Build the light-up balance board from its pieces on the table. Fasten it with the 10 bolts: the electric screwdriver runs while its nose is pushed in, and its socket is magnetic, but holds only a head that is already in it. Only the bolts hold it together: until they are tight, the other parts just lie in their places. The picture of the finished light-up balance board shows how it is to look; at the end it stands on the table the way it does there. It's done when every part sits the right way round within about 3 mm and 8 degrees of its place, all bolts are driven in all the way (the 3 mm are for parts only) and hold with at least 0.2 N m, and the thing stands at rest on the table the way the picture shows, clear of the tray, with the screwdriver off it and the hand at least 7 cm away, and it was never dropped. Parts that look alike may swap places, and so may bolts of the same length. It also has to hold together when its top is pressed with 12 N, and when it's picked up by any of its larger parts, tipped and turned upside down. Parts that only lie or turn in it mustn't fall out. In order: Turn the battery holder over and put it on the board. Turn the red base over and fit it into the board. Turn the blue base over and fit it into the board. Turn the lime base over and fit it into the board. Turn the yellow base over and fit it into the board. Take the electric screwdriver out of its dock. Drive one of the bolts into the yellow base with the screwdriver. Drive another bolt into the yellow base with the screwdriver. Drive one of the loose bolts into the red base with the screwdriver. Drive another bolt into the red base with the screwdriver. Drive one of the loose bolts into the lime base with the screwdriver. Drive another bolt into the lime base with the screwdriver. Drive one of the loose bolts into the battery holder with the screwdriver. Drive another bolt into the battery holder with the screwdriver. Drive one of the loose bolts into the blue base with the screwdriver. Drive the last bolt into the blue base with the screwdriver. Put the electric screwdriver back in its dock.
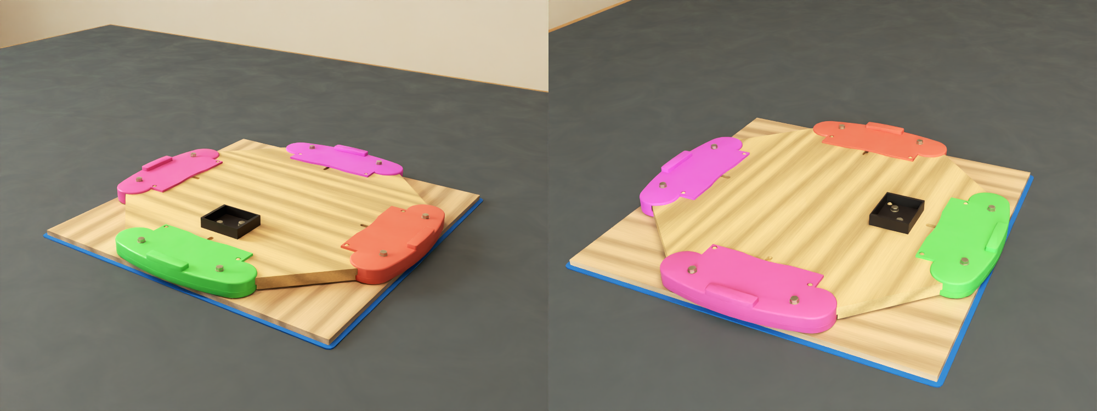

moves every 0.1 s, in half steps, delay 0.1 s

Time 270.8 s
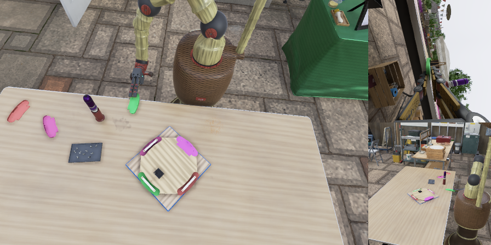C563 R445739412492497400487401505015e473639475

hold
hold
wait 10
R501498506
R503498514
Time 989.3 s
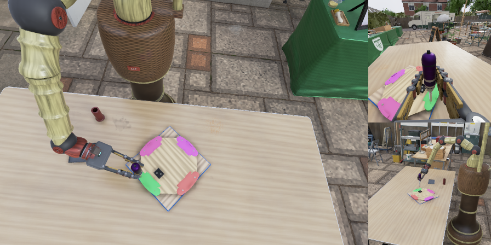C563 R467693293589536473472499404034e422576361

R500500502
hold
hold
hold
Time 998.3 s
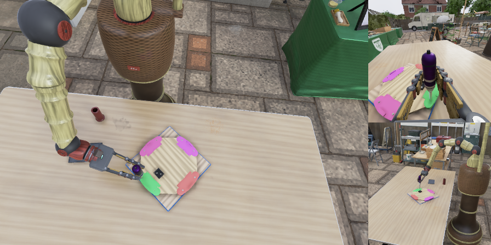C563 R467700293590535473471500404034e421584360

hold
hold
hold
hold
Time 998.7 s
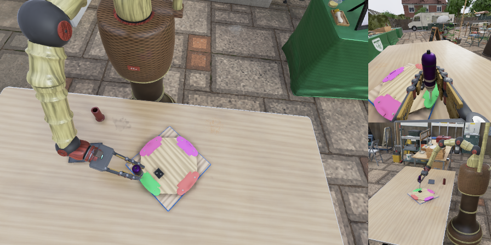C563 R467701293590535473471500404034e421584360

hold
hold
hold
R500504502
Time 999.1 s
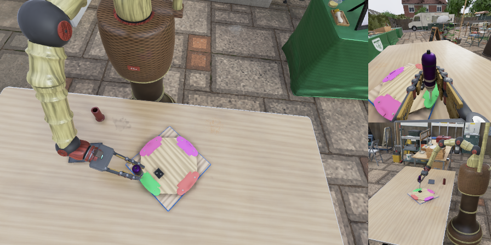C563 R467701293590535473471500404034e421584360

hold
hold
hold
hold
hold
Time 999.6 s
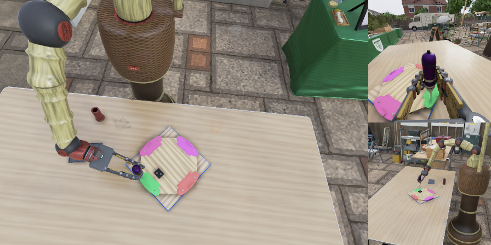C563 R467701293590535473471500404034e421585360

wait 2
R503500503
R503496503
R503494503
R501490504
R501486504
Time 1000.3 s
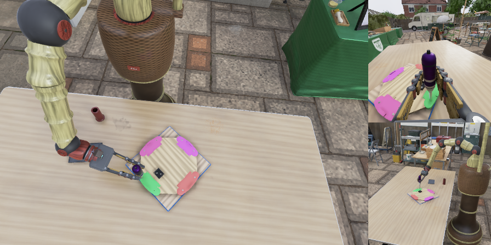C563 R467700293590535473471500404034e421584360

R500478502
R500470502
R501470504
R501476504
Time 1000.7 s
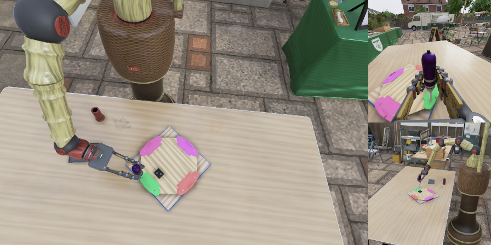C563 R467697293589535473471500404034e421580360

R500480502
R500486502
hold
hold
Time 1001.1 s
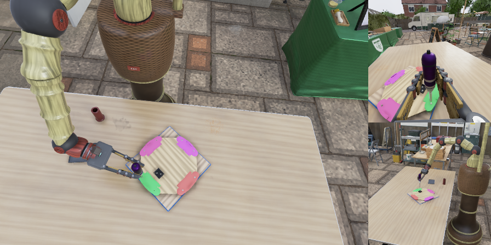C563 R468694293590535473471500404034e422577361

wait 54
R499494502
R489494507
R476494512500498500500
R453494520
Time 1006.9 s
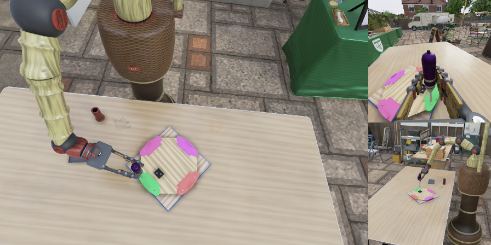C563 R467693293590535473471500404034e421577361

R434494525
R417492531500498498500
R408492535500496500500
R400492535500496500500
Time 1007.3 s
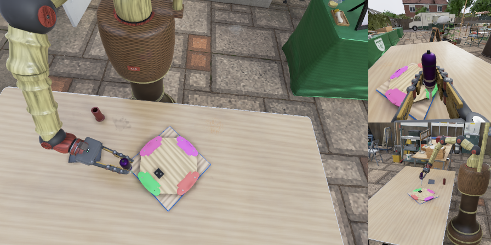C563 R454693298590535474472500404034e412577364

R398494536
R400496537500498500500
R402498537500496500500
R402498537
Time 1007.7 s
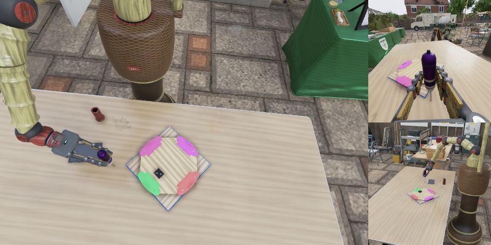C563 R430692307591535476474500403034e396580372

R402500539500496500500
R405498540
R405500542
R403500541500498500500
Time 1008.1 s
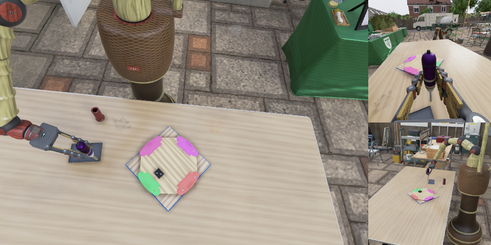C563 R409693315591535478477500403034e384585379

R404504538500496500500
R416508533
R431514530
R452516522500498500500
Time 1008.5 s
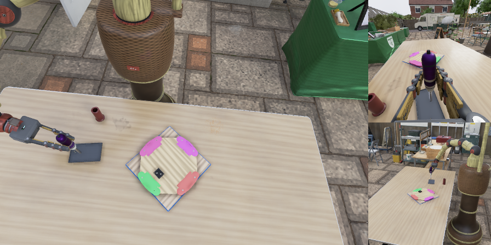C563 R391695322592535480478500402034e377591385

R470516514
R487512505
R499508502
R503502503
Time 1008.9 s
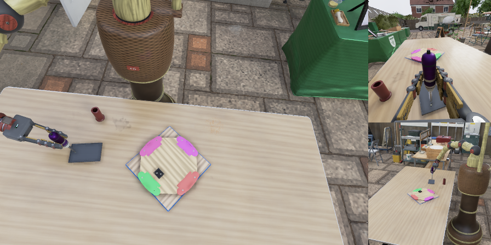C563 R383699325592534481479500402034e374599388

hold
hold
hold
hold
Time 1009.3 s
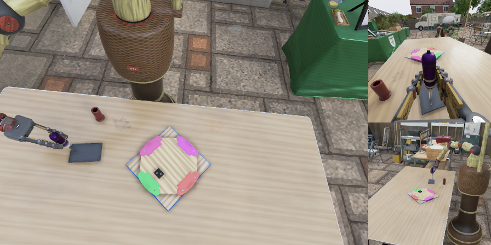C563 R383700325592535481479500402034e374600388

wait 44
R500496502
R497500503
R495504503500500502500
R495506503
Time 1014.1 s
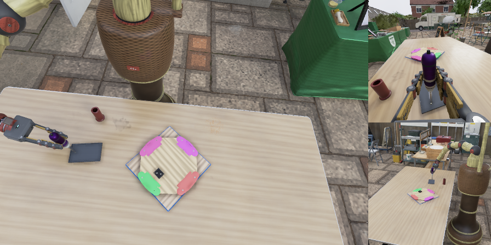C563 R382701325592535481480500402034e374601388

R497506503
R499506504
R500504502
R502500501498502500500
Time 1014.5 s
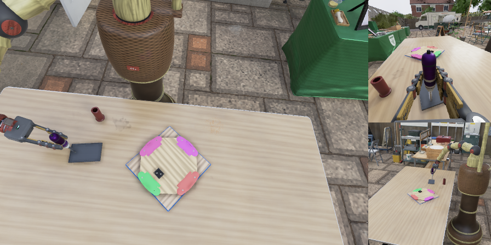C563 R381703325592535481480500402034e373603388

R503500503
R503500503
R502500501500504500500
R503500497502512500500
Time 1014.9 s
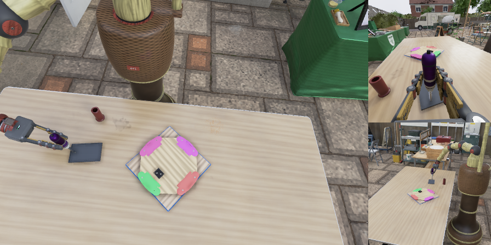C563 R381703325591535479478499403034e373604389

R502498493500524500500
R504498491498532500500
R506498490499536502500
R506498490500536502500e492460508
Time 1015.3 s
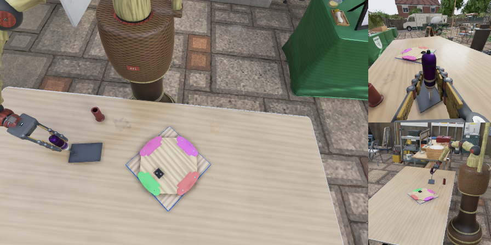C563 R381703323585535460458499409034e372595391

R506498490500536500500
R503498489500536500500
R506500490500538500500
R505496488500538500500
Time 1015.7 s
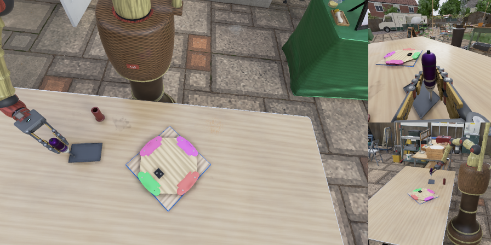C563 R382703320573535442438499422034e371588393

R505496488500536500500
R505498488500536500500
R504498491500532500500
R504498493500528500500
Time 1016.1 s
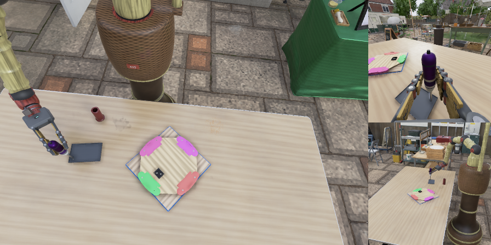C563 R382703317552535423417499444034e374580394

R503498495500518500500
R503496497
R504494499
R504490499
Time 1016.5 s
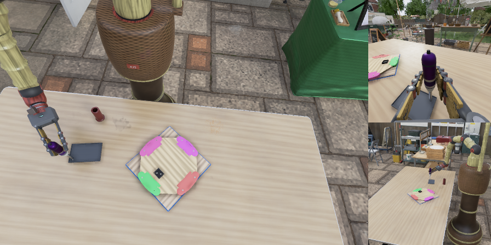C563 R382703316546536419413499451034e375579394

R504488499
R504484501
R504484501
R503486503
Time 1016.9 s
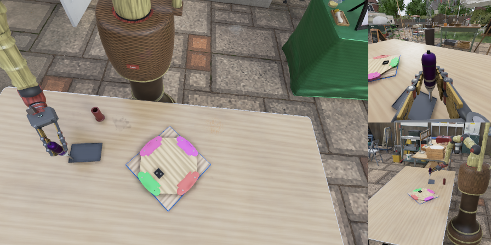C563 R382702316546536419413499451034e375578394

R504488507497496503500
R507488513491490506500
R511490518488484509500
R516494523484478512500
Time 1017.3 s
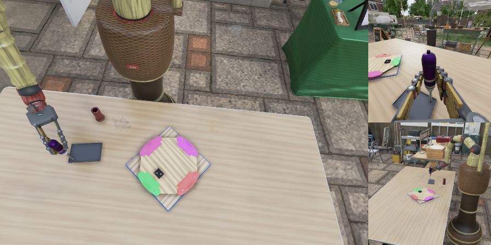C563 R383700318549534420416495447034e375577394

R517496527483476515500
R517500529482474517500
R515500529480472517500
R514502532480472517500
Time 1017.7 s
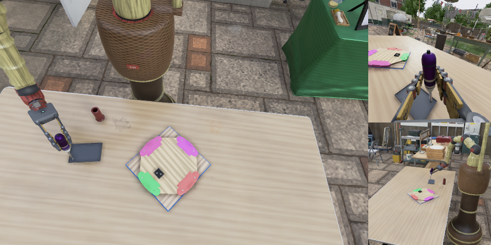C563 R387701323559531425428478434034e373580396

R512504532482474517500
R510506531482474517500
R510506531482472519500
R508508531482472519500
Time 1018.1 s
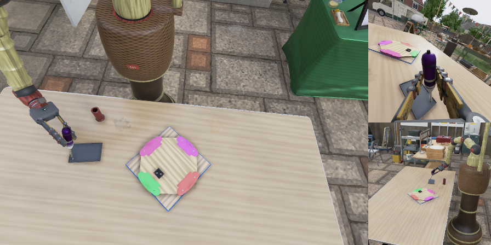C563 R389703330570529435449458425034e371585398

R506510532482474517500
R505510530482474517500
R503510530480472517500
R501510529480472517500
